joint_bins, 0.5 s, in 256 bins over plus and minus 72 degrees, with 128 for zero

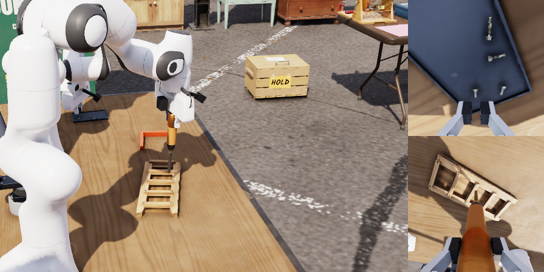R joints 32 5 9 125 3 53 25, 465 -4 251, -6 2 -100, 24 -97 -3, 34. L joints -41 17 -14 160 40 6 57, 210 679 30, 0 0 -100, -49 -87 0, 10. Camera 110 -1511 940, 26 86 -43, 96 -28 2

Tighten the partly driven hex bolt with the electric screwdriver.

129 129 128 132 122 120 134 0 128 128 128 128 128 128 128 31
